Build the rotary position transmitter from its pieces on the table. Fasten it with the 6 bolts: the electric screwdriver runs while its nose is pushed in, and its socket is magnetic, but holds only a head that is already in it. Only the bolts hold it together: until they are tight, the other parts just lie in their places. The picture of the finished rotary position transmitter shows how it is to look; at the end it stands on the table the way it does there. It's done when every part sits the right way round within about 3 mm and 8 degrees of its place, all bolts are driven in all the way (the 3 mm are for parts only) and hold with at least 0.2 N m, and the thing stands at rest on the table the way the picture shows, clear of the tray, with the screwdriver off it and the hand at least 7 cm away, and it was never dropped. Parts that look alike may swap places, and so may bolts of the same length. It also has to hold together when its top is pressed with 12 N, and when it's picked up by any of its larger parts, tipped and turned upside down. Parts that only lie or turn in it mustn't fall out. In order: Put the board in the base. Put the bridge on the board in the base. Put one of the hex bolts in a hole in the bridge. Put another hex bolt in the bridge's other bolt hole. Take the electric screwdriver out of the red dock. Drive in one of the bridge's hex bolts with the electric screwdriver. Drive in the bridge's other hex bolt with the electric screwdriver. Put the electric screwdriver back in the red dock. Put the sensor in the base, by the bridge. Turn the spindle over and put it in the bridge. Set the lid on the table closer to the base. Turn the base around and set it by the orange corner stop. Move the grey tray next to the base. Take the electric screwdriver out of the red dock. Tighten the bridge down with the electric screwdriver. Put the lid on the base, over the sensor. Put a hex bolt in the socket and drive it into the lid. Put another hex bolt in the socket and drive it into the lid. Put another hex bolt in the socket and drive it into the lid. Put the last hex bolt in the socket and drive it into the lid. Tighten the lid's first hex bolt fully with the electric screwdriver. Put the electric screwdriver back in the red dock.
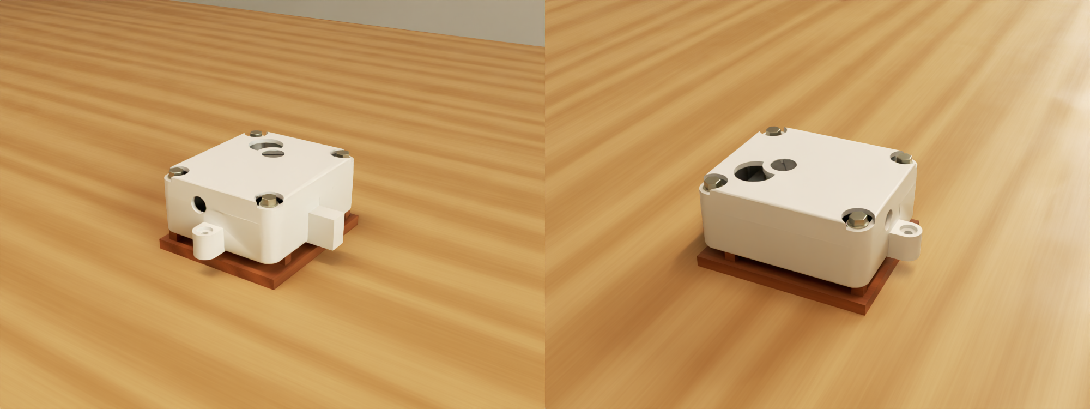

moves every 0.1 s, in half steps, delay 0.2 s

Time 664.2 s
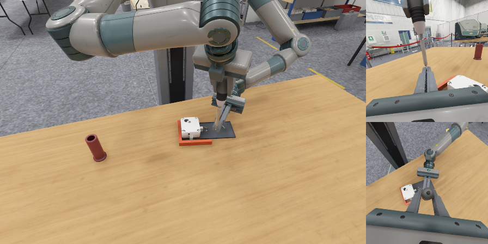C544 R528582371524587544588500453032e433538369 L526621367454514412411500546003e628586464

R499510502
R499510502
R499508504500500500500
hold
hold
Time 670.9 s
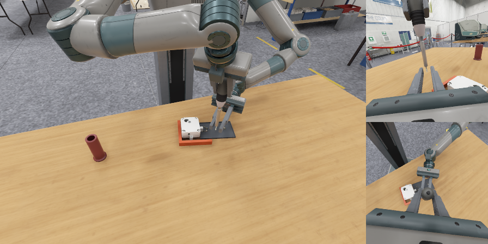C544 R528583370524586544588500453032e433538369 L526621367454513412411500546024e628586464

L525494547512498516540
L524494548523498529540
L519496537535494545540
R499496502 L510498524544494556536
L504502516549492560500
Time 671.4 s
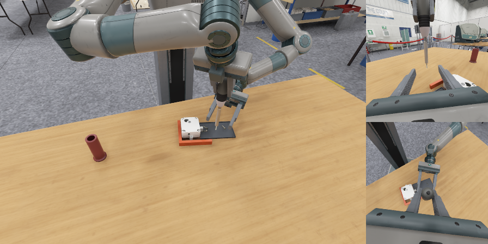C544 R528583371524586544588500453032e433538369 L530620375453516413412487545090e633585471

L503500512549490560500
L503502512551488560500
L503502512553486560500
L502502510553486560500
L500502508552484558500
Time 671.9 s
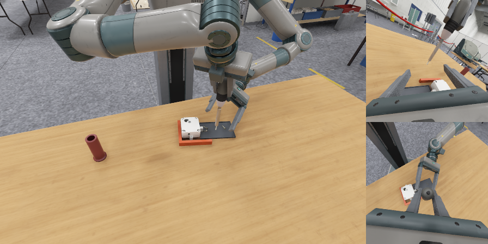C544 R528583371524586544588500453032e433538369 L532620378450526417426437525112e636584476

L500502508552482556500e509486494
L500502508554482555500
L502502508554480555500
L502504510556480555500
L500504510555478553500
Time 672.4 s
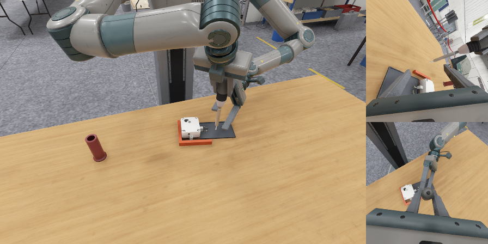C544 R528582371524586544588500453032e433538369 L532621379447536423459410486112e638582476

L500502510555476553500
L500502508555476551500
L500502508557474550500
L502504508556474548500
L502504510558472548500
